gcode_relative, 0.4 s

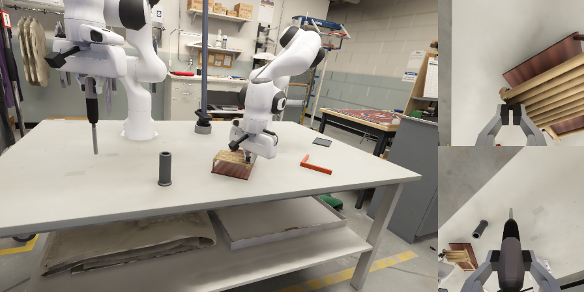R 577 -508 308, 0 0 -100, -61 -79 0, 27. L 586 -4 80, 0 1 -100, -94 -35 0, 5. Camera 1292 -425 406, -87 36 -33, 35 93 10

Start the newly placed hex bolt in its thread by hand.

T1 G91 G1 X0.0 Y0.0 Z0.0 A0.0 B0.0 C0.0 S0.0
T2 G91 G1 X0.7 Y-0.2 Z-1.4 A0.0 B0.0 C0.0 S20.0
